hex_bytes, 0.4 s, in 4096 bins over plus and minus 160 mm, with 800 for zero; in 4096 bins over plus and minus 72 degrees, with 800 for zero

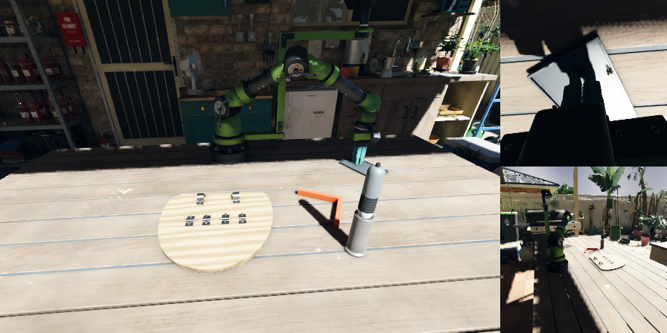R 415 407 811, 0 100 -1, 98 0 17, 6. Camera 422, -1 47 88, 100 2 0

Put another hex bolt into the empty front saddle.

7F97F37A6800800800F69
